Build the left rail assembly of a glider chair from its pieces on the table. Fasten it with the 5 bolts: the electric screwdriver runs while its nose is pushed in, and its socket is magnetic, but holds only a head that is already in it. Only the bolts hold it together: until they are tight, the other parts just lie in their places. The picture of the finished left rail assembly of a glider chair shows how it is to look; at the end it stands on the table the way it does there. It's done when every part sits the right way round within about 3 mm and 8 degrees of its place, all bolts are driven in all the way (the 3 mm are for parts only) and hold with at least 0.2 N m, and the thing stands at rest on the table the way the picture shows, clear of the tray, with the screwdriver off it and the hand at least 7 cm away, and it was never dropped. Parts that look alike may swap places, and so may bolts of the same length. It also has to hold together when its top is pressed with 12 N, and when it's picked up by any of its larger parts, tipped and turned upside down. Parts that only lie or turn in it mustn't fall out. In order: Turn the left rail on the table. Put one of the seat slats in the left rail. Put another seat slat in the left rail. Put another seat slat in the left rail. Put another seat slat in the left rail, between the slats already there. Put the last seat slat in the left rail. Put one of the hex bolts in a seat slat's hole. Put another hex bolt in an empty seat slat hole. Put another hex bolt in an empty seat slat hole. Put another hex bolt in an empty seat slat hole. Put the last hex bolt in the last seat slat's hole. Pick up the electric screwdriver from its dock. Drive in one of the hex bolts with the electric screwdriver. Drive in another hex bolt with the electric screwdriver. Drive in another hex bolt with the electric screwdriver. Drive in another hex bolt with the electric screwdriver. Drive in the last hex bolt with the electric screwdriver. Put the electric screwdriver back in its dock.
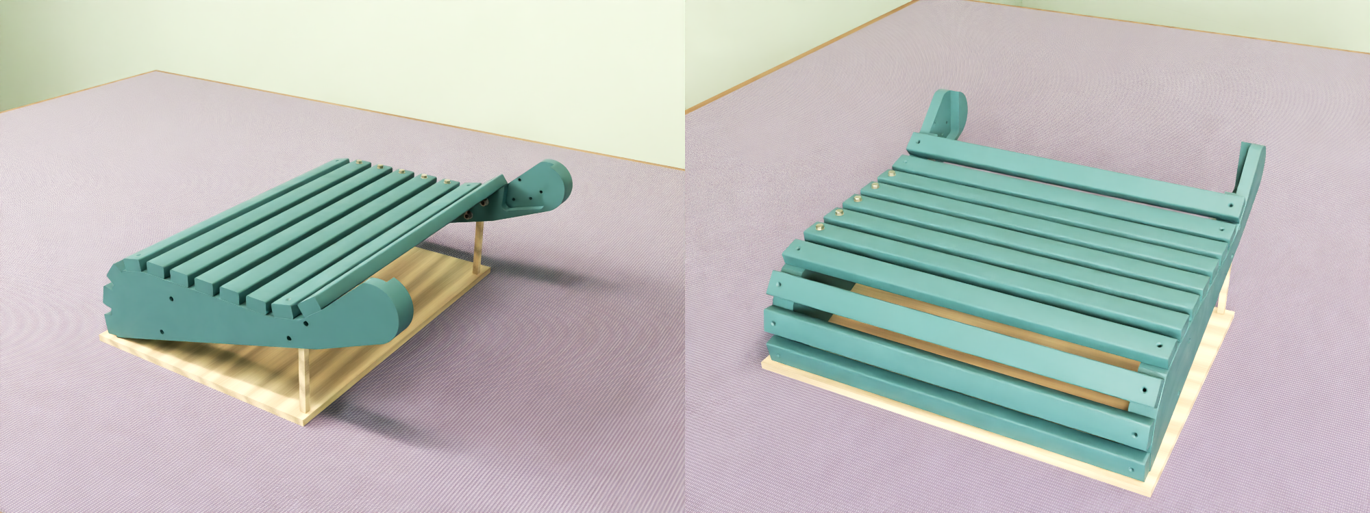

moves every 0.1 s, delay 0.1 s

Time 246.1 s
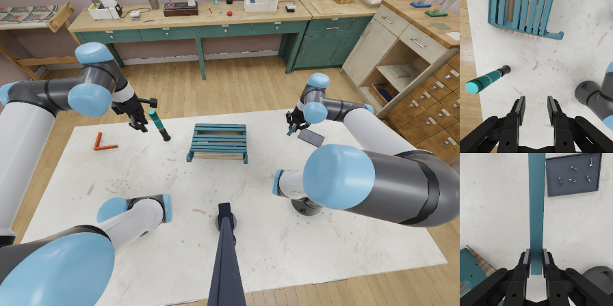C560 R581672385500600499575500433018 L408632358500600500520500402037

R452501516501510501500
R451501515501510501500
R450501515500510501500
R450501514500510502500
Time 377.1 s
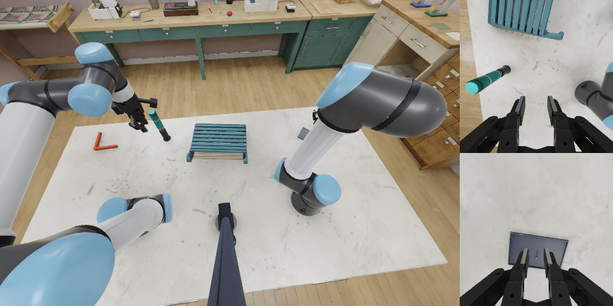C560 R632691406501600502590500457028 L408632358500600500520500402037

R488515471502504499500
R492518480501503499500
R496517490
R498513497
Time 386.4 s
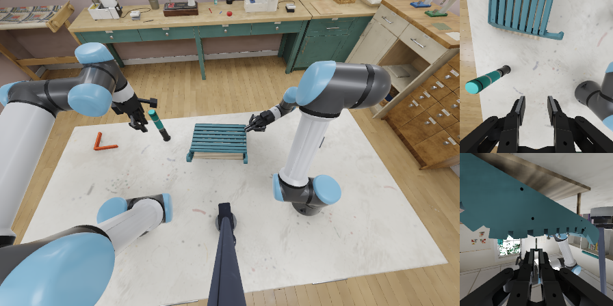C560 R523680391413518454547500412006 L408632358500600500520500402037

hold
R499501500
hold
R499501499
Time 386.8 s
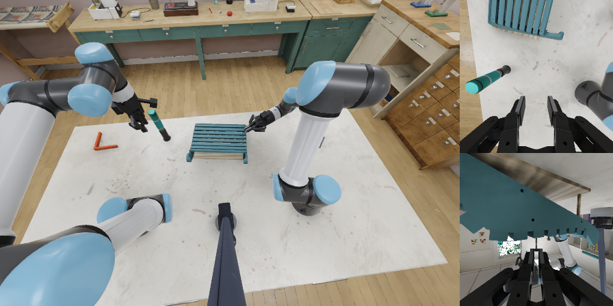C560 R522681391413518454547500412006 L408632358500600500520500402037

R500501499
hold
R500501500
hold
R499501500
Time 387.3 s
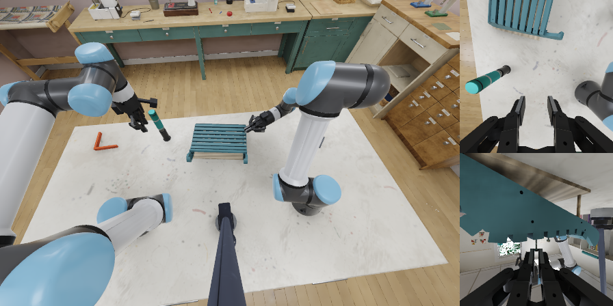C560 R522681390413518454547500412006 L408632358500600500520500402037

hold
R500502500
R500503500
R500500500500500500500
hold
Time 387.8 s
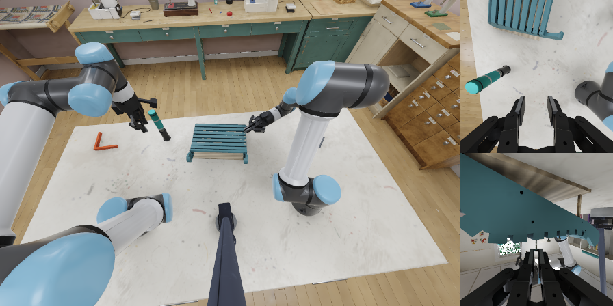C560 R522681390413517454547500412006 L408632358500600500520500402037

hold
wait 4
R500499500
hold
R500499500
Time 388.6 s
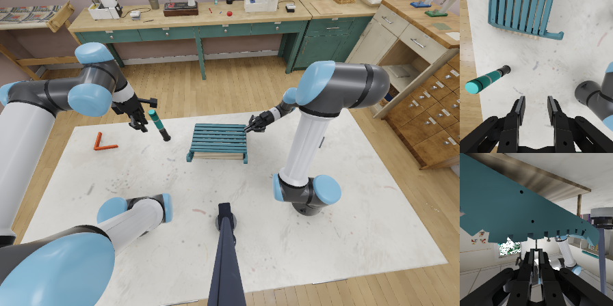C560 R522681390413517454547500412006 L408632358500600500520500402037

hold
R499500499
hold
R500501500
hold
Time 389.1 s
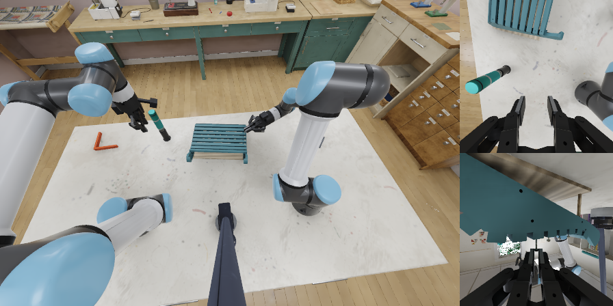C560 R522681390413517454547500412006 L408632358500600500520500402037

R500502500
R500502500
R500503500
R500502500
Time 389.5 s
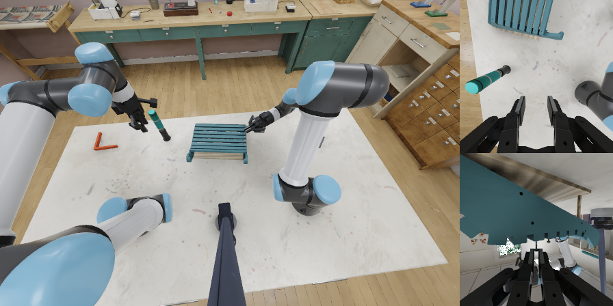C560 R522682390413517454547500412006 L408632358500600500520500402037

R500503500
R500503501
R500503501
R499503500
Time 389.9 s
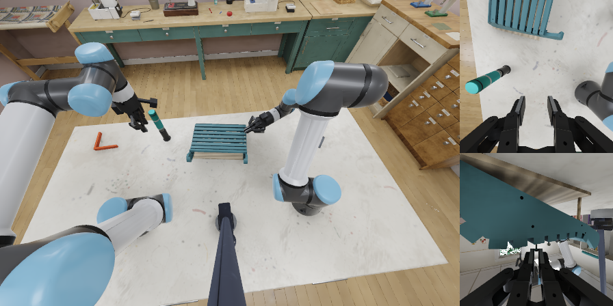C560 R522683390413517454547500412006 L408632358500600500520500402037

R499503500
R500502500
R500501500
R500501500
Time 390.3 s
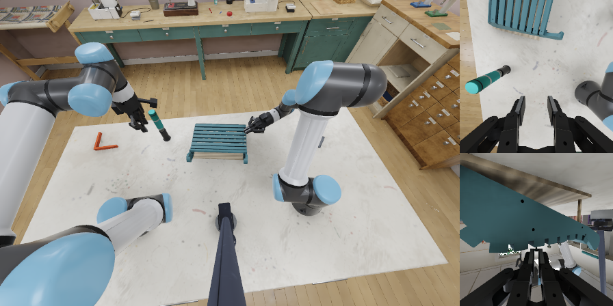C560 R522684391413517454547500412006 L408632358500600500520500402037

hold
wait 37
R500501500501500500515
R500501500501500500506
hold
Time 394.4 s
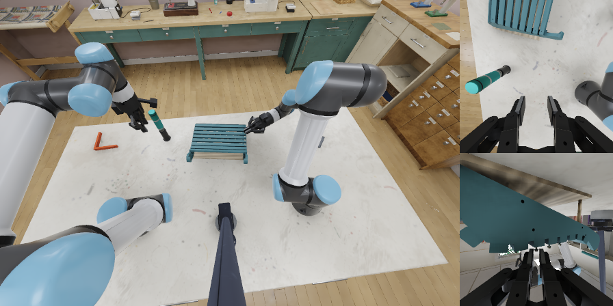C560 R522684391413517454547500412022 L408632358500600500520500402037

hold
R502497501
R508489504
R518485507497501496500
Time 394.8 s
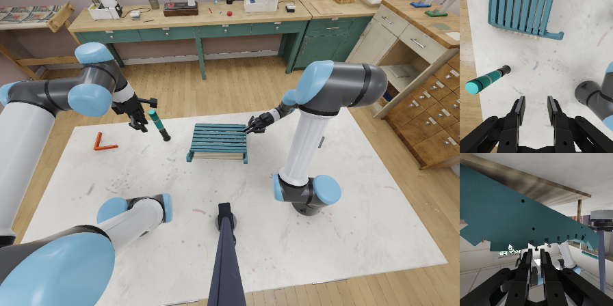C560 R523683391413517454547500412012 L408632358500600500520500402037

R531489508491503486500
R542496508486506476505
R548503507483510469500
R551509507481514466503
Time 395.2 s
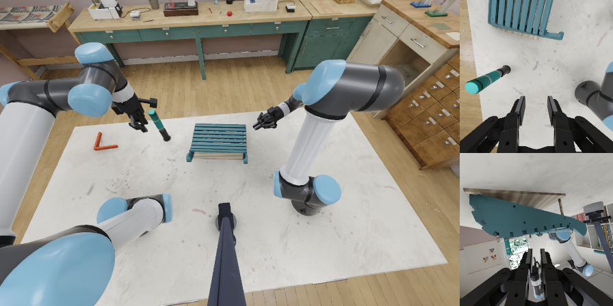C560 R538679394416532456537475411018 L408632358500600500520500402037

R552512507481517465500
R552512506482520464500
R553511506483523465500
R552510506485525467500
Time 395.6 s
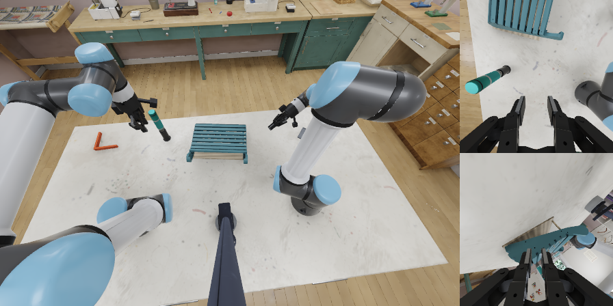C560 R561684397429561465490442419016 L408632358500600500520500402037

R552510506488527468500
R552510507490530468504
R552509507491531470500
R554509507493533472500
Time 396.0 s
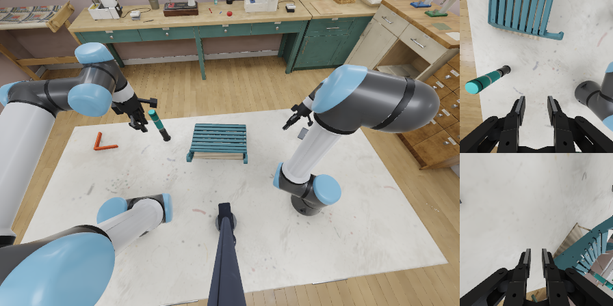C560 R584688400450584477433446448020 L408632358500600500520500402037

R554509507497535473500
R554510507499536474500
R550510506501535477500
R544513505503532480500
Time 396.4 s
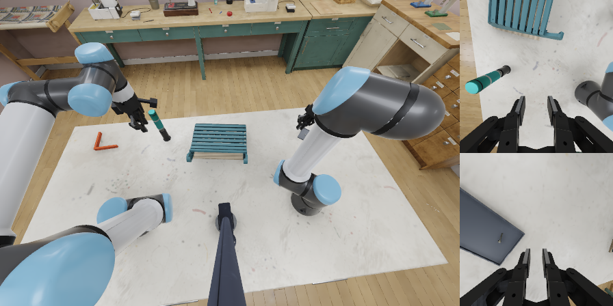C560 R608692403476597492403475496020 L408632358500600500520500402037

R533516504504525485506
R521517503503516490500
R511517501502507495500
R504514500501501498497
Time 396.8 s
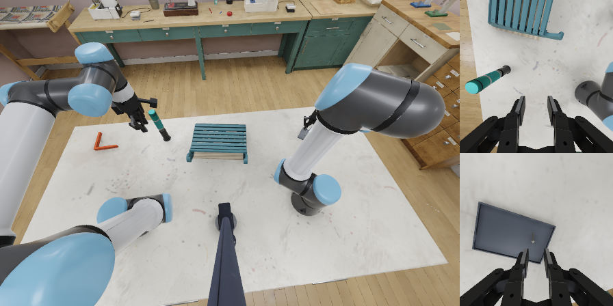C560 R620699404493600501404492528026 L408632358500600500520500402037

R500508500
hold
R500500500
hold
hold
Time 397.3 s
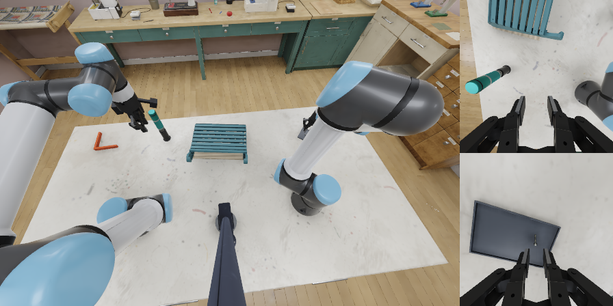C560 R621701404493600502404493527022 L408632358500600500520500402037

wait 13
R500500500500500500489
R500504500
R500508500
R500509500
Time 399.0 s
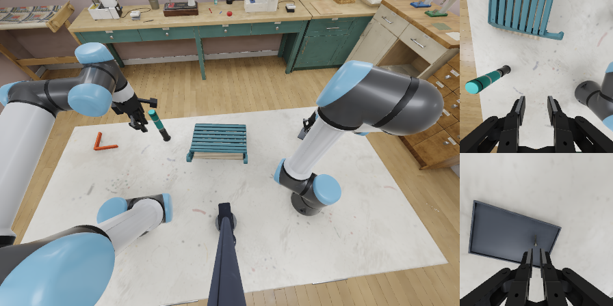C560 R621703404493600502404493527011 L408632358500600500520500402037

R500509500501499500500
R500508500
R500507500
R500505500
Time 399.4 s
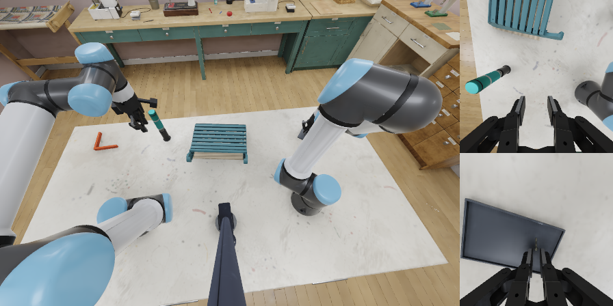C560 R621706404493600503404493526011 L408632358500600500520500402037

R500504500
hold
R500501500500500500489
hold
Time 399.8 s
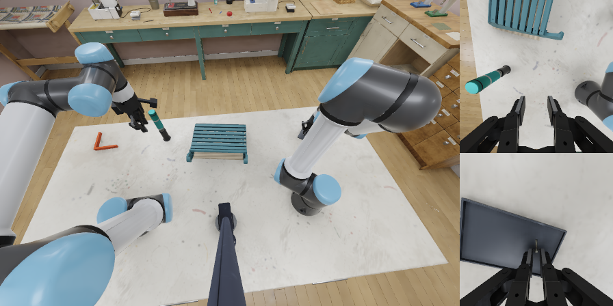C560 R621707404494600503404493526011 L408632358500600500520500402037

hold
hold
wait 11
R499500499 L500501501500500500503
R499491499 L498503508500501500500
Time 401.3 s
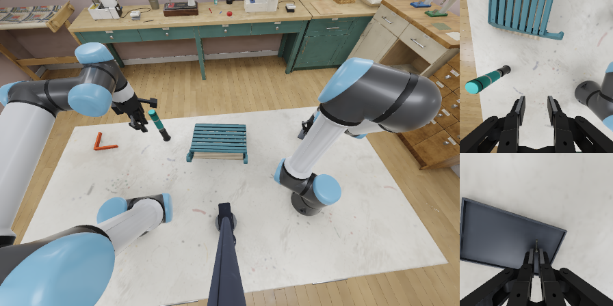C560 R621707404494600503404493526006 L408632358500600500520500402037

R497481499499499501500 L496507517500503500507
R487474499498492504500 L494511528500505500500
R473473498497483509500 L493514537500507500507
R461479498496474515500 L492517541500508500500
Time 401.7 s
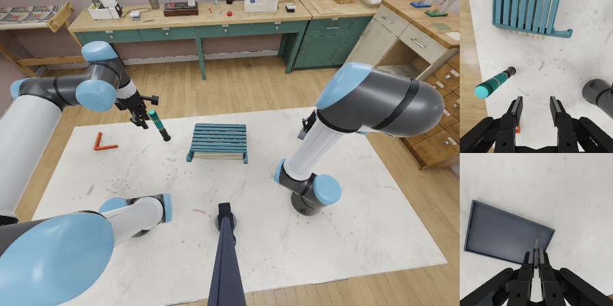C560 R617699403490599501402490518006 L406636367500600500514500401051

R453486496496468519500 L491519543501507500505
R449489496498467522500 L490518540501507500500
R449489497500467524500 L490516536501507500504
R450488497502469525500 L491512531501506500500
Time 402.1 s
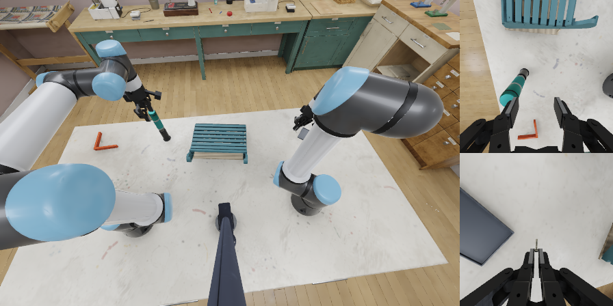C560 R596692402466593487411464474006 L402643385500600499503499400061

R450487497505470526500 L493511525501504500500
R450486497507471528500 L495508519501503500500
R450486497508473529500 L496505512
R450486497510475530500 L498502506501501500500
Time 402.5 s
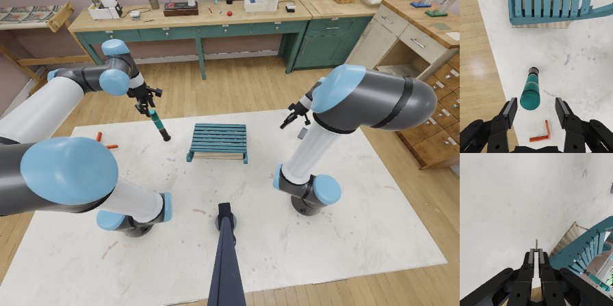C560 R574687401443578473450441436006 L400647395500600500497500400061

R450486497512476531500 L500501502501501500504
R450487496513478532500
R450488495514481532500 L500500500500500500497
R448487495516484533500
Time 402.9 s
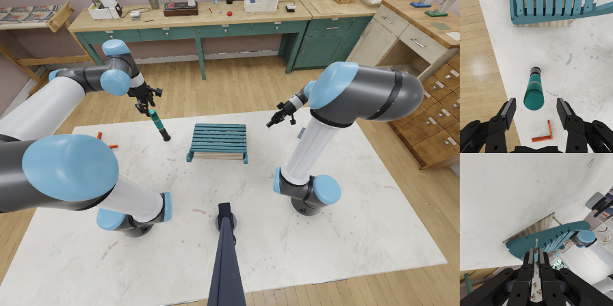C560 R552681399425554462503446416006 L399648396500600500496500400065

R450487497517486533500
R453488497517489533500
R458490498515491531500
R467497499512494525500
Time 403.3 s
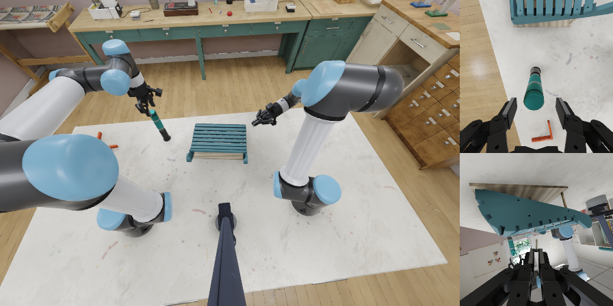C560 R531675397415527456540479411006 L399648396500600500496500400063

R477505499509497518500
R487511500505499510500
R495513501
R499508501
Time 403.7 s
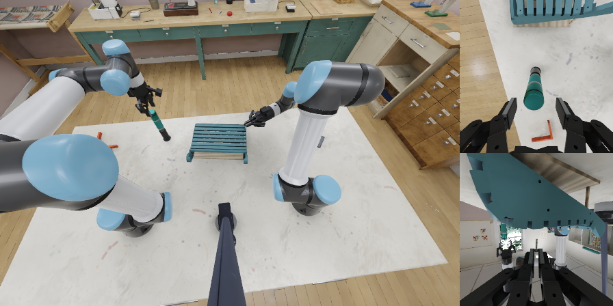C560 R522678397412513453547499412006 L399648396500600500496500400063

hold
R500500500
hold
hold
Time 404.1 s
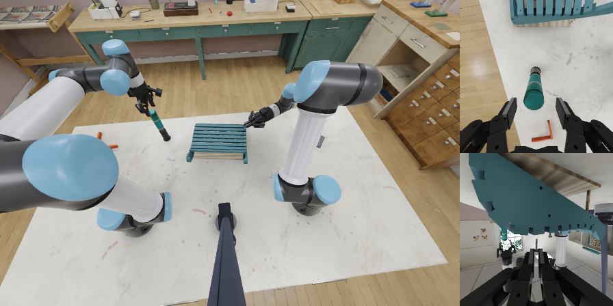C560 R522679397412513454547499412006 L399648396500600500496500400063

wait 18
R501501500501500501500
R503502501502500503500
R503503502501500503500
R501502501501500502500
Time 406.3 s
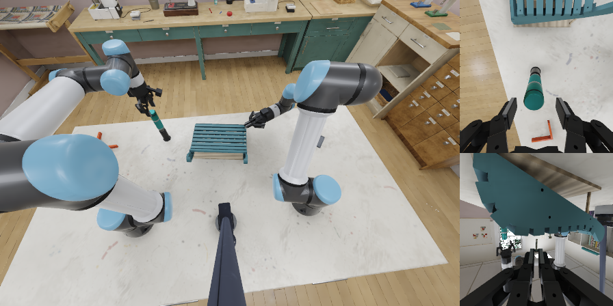C560 R523680398412512454546502411006 L399648396500600500496500400063

R500502500
hold
R500501500
R500501500
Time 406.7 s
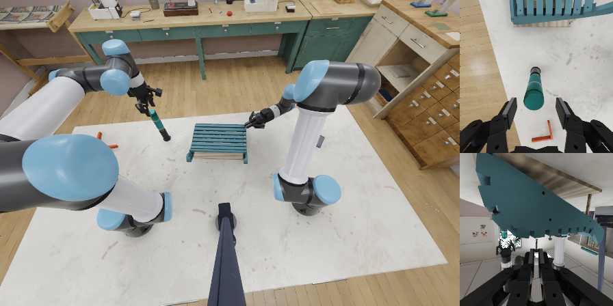C560 R523680398412511454547503412006 L399648396500600500496500400063

hold
R499501499
hold
R499501500
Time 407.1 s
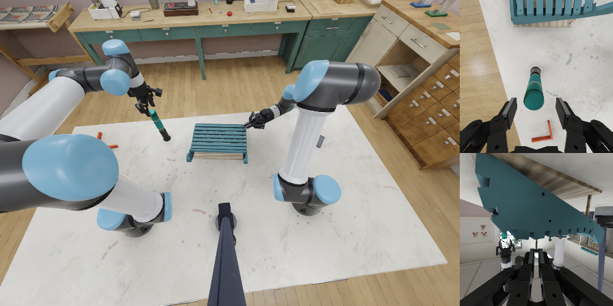C560 R523681397412511454547503412006 L399648396500600500496500400063

hold
hold
R500501500
hold
R500502500
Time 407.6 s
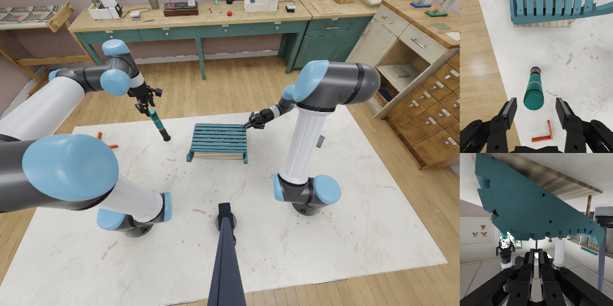C560 R523681398412511454547503412006 L399648396500600500496500400063

R500502500
R500503500
R500505499
R500500500500500500500
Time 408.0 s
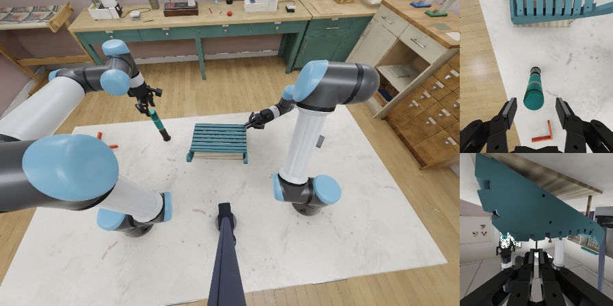C560 R523681398412510454546503412006 L399648396500600500496500400063

hold
hold
hold
hold
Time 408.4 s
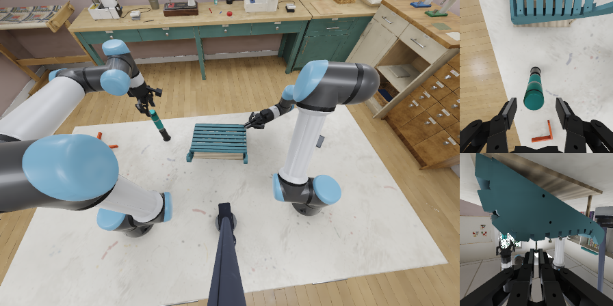C560 R523681398412510454546503412006 L399648396500600500496500400063

hold
R500499500
R500497500
R500496500
R500495500
R500496500
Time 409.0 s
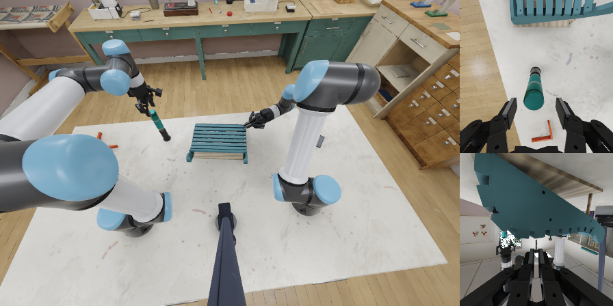C560 R523680397412510454546503411006 L399648396500600500496500400063

R500496500
R500497500
hold
hold
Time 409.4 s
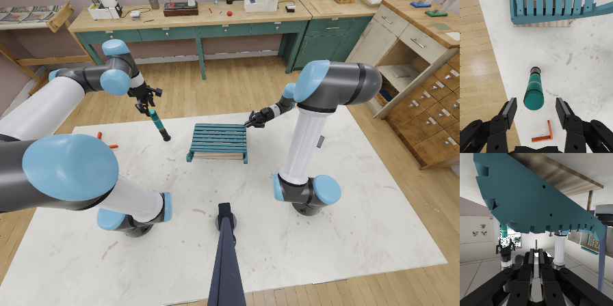C560 R523678398412510454546503412006 L399648396500600500496500400063

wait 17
R501502500
R501504501500500499500
R501504501
R501503500
